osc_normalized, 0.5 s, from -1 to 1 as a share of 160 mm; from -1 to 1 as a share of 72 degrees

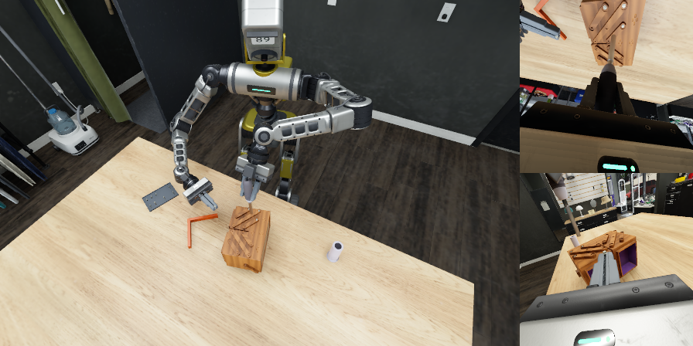R 535 -87 170, 50 86 -9, 86 -50 0, 2. L 540 63 312, 52 -13 -84, 25 97 0, 29. Base. Camera 969 240 1000, -60 -18 -78, -25 97 -3

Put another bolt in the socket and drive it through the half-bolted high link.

[0.000, 0.000, 0.000, 0.000, 0.000, 0.000, 1.00, 0.011, -0.616, 0.219, 0.003, -0.004, -0.050, 0.65, 0.000, 0.000, 0.000]
